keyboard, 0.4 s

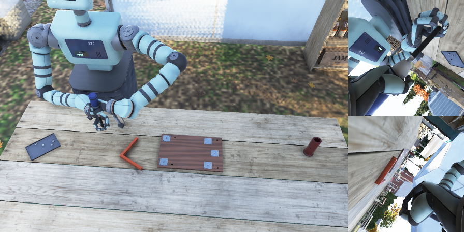R -345 1037 762, 10 17 -98, 98 -17 7, 0, tips 14 34 90, 16 42 91, 6 36 58. L -386 880 753, -92 8 -38, 37 -12 -92, 0, tips 31 -54 86, 16 -29 60, 5 -28 60. Base. Camera 1905, 0 77 64, 100 0 0

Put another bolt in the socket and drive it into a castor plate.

R> d7 r8 w4 i1 e1 l3
